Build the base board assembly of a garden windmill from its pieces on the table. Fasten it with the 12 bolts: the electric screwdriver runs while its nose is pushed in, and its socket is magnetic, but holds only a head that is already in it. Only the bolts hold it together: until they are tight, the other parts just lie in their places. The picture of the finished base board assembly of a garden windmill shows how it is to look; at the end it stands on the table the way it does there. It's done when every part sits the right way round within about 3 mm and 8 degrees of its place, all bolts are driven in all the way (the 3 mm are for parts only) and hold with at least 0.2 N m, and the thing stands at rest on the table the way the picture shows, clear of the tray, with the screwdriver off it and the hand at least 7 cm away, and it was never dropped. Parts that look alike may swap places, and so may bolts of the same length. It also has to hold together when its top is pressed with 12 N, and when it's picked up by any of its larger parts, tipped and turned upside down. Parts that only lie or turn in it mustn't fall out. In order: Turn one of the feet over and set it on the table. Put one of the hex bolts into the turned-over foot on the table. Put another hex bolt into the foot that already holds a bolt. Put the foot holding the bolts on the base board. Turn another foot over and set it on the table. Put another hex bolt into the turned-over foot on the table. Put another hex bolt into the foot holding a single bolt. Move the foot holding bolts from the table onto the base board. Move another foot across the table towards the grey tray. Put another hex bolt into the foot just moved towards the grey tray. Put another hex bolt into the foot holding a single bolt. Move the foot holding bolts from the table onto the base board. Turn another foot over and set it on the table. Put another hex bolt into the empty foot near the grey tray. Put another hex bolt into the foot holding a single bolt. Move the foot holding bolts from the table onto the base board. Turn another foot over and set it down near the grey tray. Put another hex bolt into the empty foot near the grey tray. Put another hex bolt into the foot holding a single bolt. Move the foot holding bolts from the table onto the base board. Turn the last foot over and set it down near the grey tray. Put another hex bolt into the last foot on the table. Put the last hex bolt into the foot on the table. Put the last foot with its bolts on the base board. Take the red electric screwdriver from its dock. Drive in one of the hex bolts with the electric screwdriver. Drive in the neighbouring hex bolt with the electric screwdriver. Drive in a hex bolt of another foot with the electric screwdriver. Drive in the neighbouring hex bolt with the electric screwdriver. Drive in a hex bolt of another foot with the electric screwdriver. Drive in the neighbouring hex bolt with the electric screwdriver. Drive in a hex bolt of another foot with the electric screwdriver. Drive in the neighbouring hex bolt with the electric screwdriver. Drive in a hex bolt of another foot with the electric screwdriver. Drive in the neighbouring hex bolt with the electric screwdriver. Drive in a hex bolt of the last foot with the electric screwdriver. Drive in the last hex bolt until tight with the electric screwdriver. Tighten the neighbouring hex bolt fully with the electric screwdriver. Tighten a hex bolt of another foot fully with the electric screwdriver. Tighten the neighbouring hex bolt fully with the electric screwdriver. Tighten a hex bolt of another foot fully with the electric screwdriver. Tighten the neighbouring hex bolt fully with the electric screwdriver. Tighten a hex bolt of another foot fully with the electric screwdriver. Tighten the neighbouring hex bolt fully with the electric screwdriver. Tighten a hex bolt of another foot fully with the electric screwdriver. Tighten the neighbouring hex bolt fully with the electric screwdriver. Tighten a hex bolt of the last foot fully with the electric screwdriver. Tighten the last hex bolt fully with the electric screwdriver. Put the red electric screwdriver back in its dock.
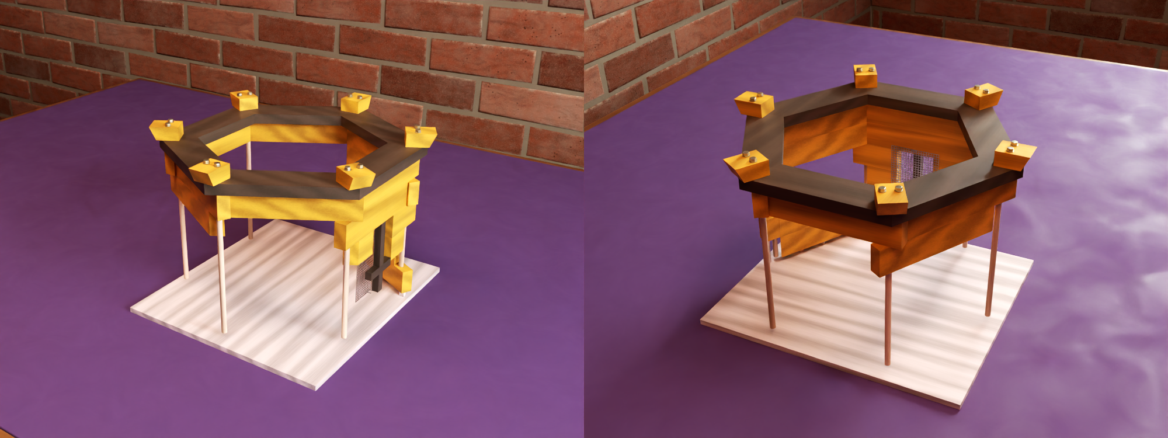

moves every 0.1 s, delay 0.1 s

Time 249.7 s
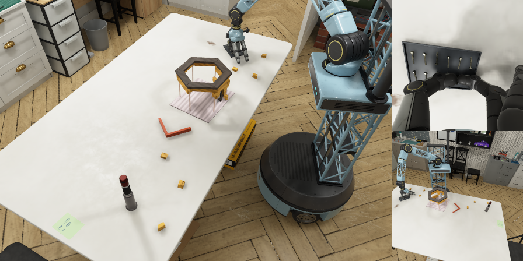C547 R565783691501600499537498407000t500487658i530623658m500510660r470624658e630626654

Ri500493505r500495504
Ri500494504r500494505
Ri500496503
Ri500497502
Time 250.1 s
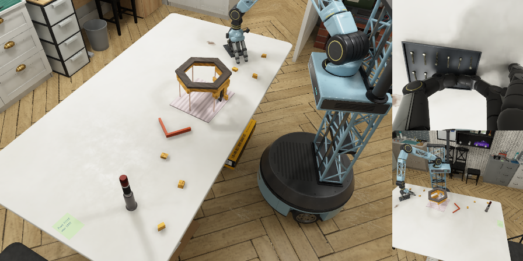C547 R565783691501600499537498407000t500487657i530614665m500510660r470617663e630626654

Rr500500499
Ri500498501r500502498
R500498500t500502499i500497502m500497498r500499500
R500495500t500503499i500494504m500496498r500493505
